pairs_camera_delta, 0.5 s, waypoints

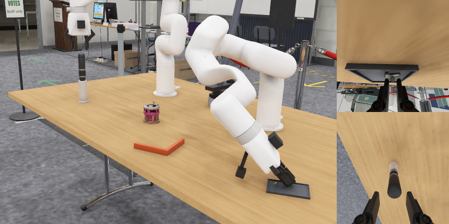R -416 -314 1805, -2 96 28, 91 -10 40, 50. L 327 179 1069, 66 75 6, 23 -28 93, 13. Camera 510, 2 -96 -29

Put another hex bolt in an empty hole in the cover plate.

L: position x=+0 y=+3 z=-1
